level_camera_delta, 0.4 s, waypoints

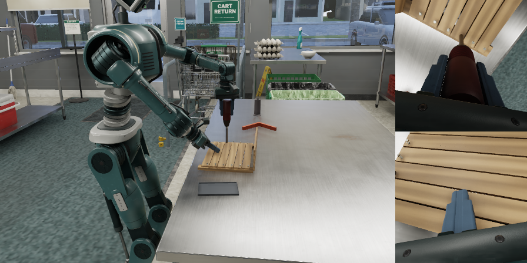R 73 597 1526, 75 64 18, 22 1 -98, 0. L 127 461 1653, 0 100 1, -100 0 -9, 37. Base. Camera 631, -1 32 95, 100 2 0

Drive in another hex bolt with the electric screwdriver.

R501506498499500502500 L500506500500500500463 B500500500
